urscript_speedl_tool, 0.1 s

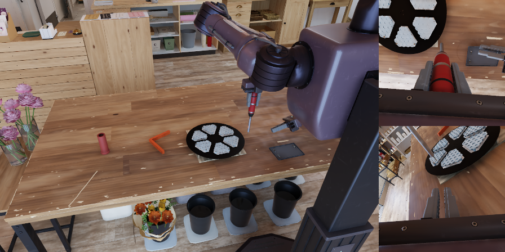R 421 777 1066, -92 36 -18, 1 46 89, 8. L 287 611 1047, 0 100 0, 98 0 20, 29. Base. Camera 1644, -1 58 82, 100 1 0

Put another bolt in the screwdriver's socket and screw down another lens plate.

speedl(in_tool([-0.053, 0.015, -0.041, -0.40, -0.39, 1.23]), a=5) # right
rq_move(234) # right
speedl(in_tool([-0.009, -0.154, 0.082, 0.00, 0.00, 0.00]), a=5) # left
rq_move(254) # left
set_base([0.000, 0.000, 0.00])
